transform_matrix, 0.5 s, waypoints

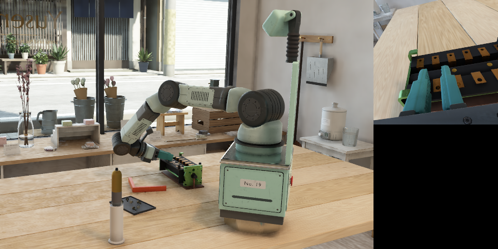R 412 -377 89, -71 -63 -32, -66 75 0, 19. Camera -153 1513 623, 25 -95 -20, -97 -26 3
matrix: -0.244 -0.663 -0.708 0.412 -0.213 0.748 -0.628 -0.377 0.946 -0.002 -0.324 0.089; gripper: 0.019

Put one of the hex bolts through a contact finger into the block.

matrix: -0.351 -0.583 -0.733 0.426 -0.249 0.813 -0.527 -0.343 0.902 -0.002 -0.431 0.109; gripper: 0.024
